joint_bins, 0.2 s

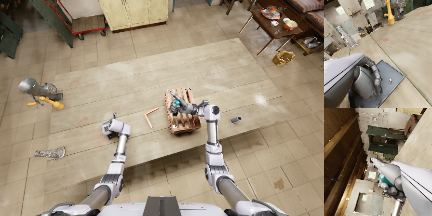R joints 6 7 103 110 -82 42, 410 -39 358, -52 73 44, 75 64 -18, 0, tips 68 94 79, 21 32 69, 5 29 62, -10 28 60, -27 39 71. L joints -2 3 77 -37 -77 116, 389 407 3, 20 5 -98, 23 -97 0, 0, tips 16 -40 108, 21 -51 110, 5 -44 68, -12 -41 60, -27 -38 55. Torso joints 702. Base. Head 0 69. Camera 216 0 869, 36 0 -93, 0 -100 0

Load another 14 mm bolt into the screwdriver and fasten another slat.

128 128 128 128 128 128 1 128 128 128 128 128 128 128 128 128 128 128 128 128 128 128 127 128 135 129 124 125 1 128 128 128 128 128 128 128 128 128 128 128 128 128 128 128 128 128 128 128 128 128
